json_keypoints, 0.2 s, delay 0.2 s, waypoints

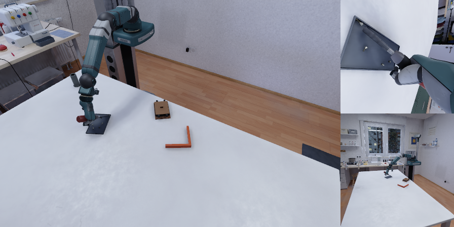R 243 -746 41, -45 -46 -76, 88 -38 -29, 0, tips 35 64 103, 20 39 66, 5 39 65. Base. Camera 942 -1101 780, -31 63 -71, 89 46 2
{"arm": {"points": [297.2, -690.8, 132.8, 234.0, -742.5, 44.2, 251.6, -750.0, 38.3], "thumb": [34.8, 64.3, 102.7], "index": [20.0, 38.6, 66.1], "middle": [5.5, 38.8, 65.4]}, "base": [0.0, 0.0, 0.000]}

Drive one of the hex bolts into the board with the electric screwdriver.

{"arm": {"points": [309.2, -687.6, 132.3, 246.4, -740.8, 44.4, 264.2, -747.6, 38.1], "thumb": [34.2, 65.6, 102.0], "index": [21.2, 47.4, 57.6], "middle": [5.3, 46.3, 57.9]}, "base": [0.6, 0.0, 0.000]}
